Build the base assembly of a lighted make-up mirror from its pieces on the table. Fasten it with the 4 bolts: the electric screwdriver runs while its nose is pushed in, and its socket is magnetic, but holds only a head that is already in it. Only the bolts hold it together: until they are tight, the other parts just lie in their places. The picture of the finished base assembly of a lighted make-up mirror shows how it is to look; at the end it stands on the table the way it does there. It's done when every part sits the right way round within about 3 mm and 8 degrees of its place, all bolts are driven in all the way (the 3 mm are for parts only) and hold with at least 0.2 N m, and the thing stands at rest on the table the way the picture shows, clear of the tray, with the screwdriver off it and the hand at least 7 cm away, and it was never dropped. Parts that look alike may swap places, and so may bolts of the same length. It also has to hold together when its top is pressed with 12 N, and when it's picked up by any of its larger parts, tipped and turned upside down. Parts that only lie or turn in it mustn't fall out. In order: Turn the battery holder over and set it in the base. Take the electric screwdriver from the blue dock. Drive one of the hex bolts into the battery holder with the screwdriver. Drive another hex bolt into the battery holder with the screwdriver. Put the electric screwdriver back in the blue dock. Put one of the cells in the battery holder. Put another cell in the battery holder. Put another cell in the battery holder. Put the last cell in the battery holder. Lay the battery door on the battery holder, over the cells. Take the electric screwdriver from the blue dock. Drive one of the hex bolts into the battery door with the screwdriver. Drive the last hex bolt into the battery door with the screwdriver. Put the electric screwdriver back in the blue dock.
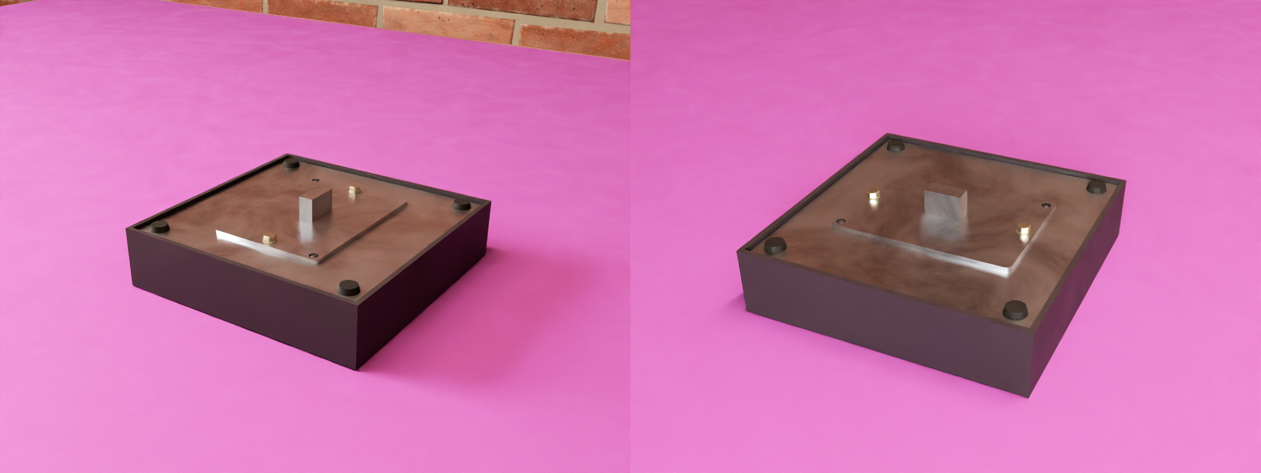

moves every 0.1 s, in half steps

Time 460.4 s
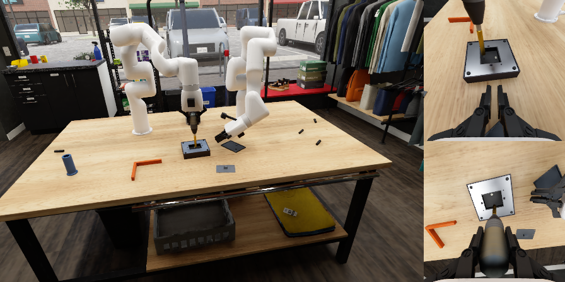C527 R475614527500600500600500500036e396518591 L504643537415553494492500600010e555523599

hold
hold
hold
hold
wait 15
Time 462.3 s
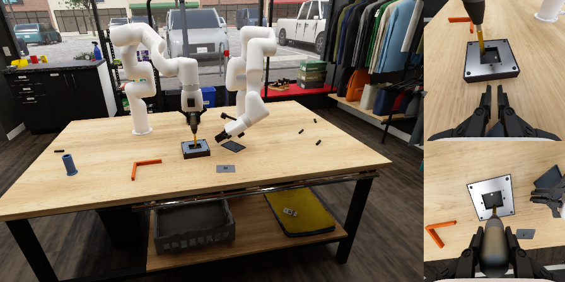C527 R475614527500600500600500500036e396518591 L504643537415553494492500600010e555523599

hold
hold
hold
hold
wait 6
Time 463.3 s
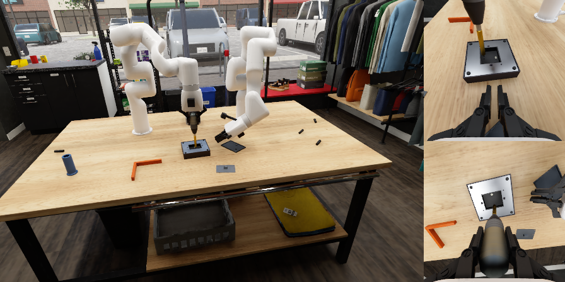C527 R475614527500600500600500500036e396518591 L504643537415553494492500600010e555523599

hold
hold
hold
hold
hold
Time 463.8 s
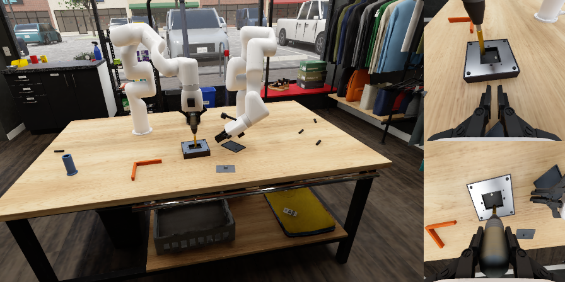C527 R475614527500600500600500500036e396518591 L504643537415553494492500600010e555523599

hold
hold
hold
hold
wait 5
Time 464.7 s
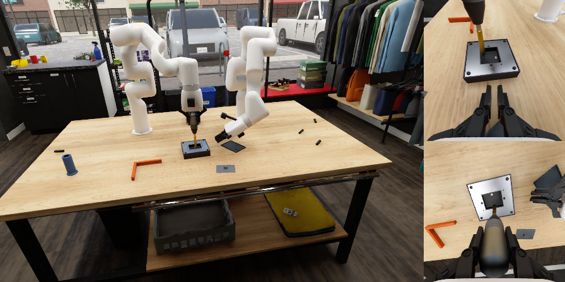C527 R475614527500600500600500500036e396518591 L504643537415553494492500600010e555523599

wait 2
R498504498
R496508498
R496512498
R498508500
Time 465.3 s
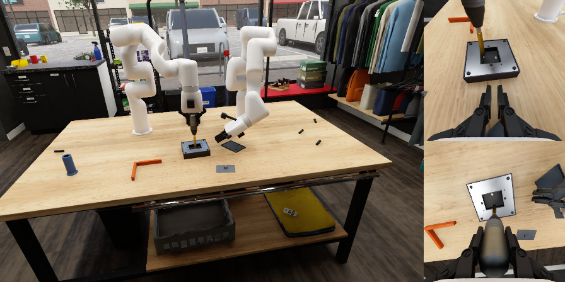C527 R474615526500600500600500500036e396518590 L504643537415553494492500600010e555523599

R498510502
R500508500
R500498500
hold
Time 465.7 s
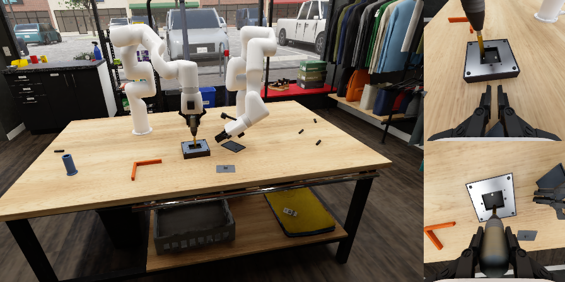C527 R474616526500600500600500500036e396518590 L504643537415553494492500600010e555523599

hold
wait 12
R500500500
R502500500
R502500498
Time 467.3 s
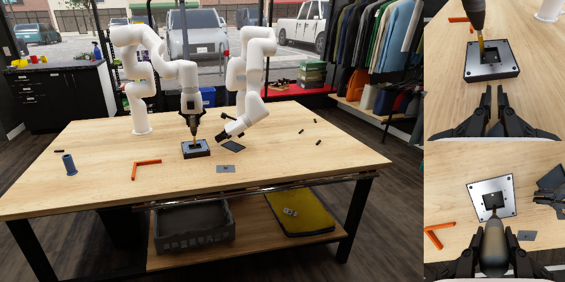C527 R474616526500600500600500500036e396518590 L504643537415553494492500600010e555523599

R504500498
hold
R502498500
hold
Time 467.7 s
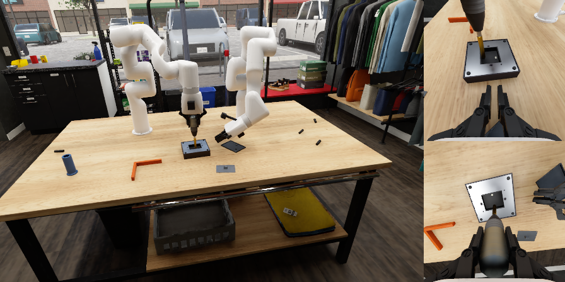C527 R474617526500600500600500500036e396518589 L504643537415553494492500600010e555523599

R498500500
R498502500
R500504500
R500506500
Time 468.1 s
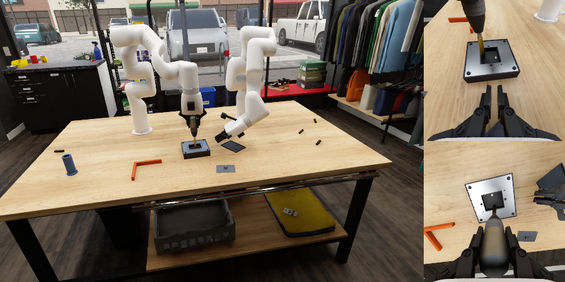C527 R474618526500600500600500500036e396518589 L504643537415553494492500600010e555523599

R500506500
R500498500
hold
hold
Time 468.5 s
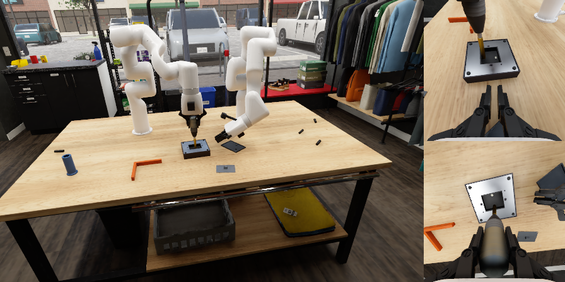C527 R474618526500600500600500500036e396518589 L504643537415553494492500600010e555523599

hold
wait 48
R500500500 L504498500
R500502500 L520496502
R498506500 L542490507
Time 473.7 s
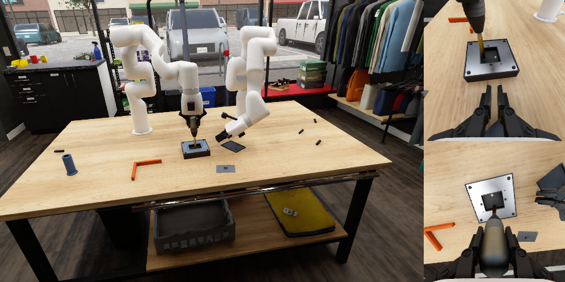C527 R474618526500600500600500500036e396518589 L506643537415553494492500600010e556523600

R498510500 L565484515500498496500
R498512500 L582478521501496492500
R498512500 L592470522502490484500
R498514502 L594468524505486476500
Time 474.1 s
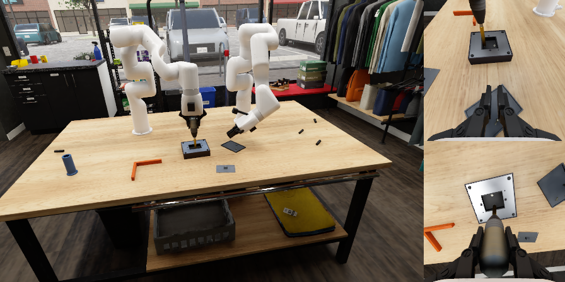C527 R474618526500600501600500500036e396518588 L522638541420559490488500599010e554519610

L598476527505486472500
R498512502 L595492533507486473504
R498512502 L601500533507484473500
L601504533507484473540
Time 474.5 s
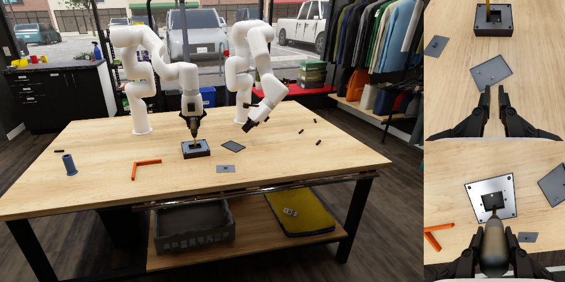C527 R474619526500600500600500500036e397518588 L544635548435574485476499597014e547516625

L605504534509484471540
L603504533509486471540
L601506537509486473500
R498512504 L598510541511484473500
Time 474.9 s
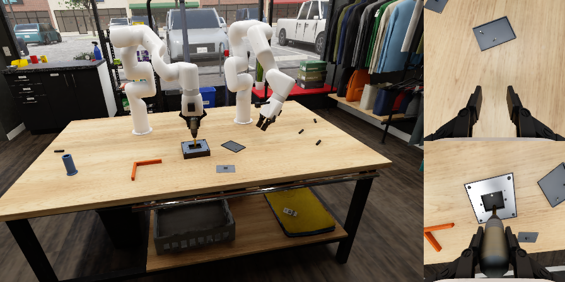C527 R474619526500600500600500500036e397518588 L566636556453586483465500594047e544517631

L598514543513484471500
L596516545513484473500
R498512502 L593516548513484473500
L589518550513484473500
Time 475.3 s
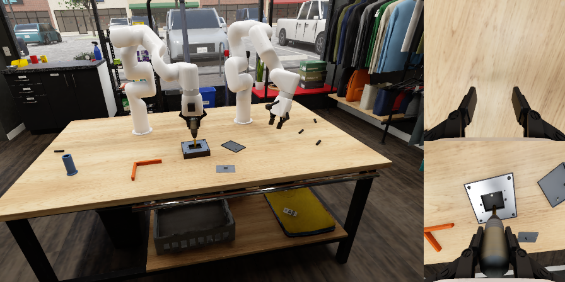C527 R474619526500600500600500500036e397518588 L587639566472595486453499588060e543517632

L587518550515484473500
L583522551517486476500
L579528547515486475500
L570532542515486477500
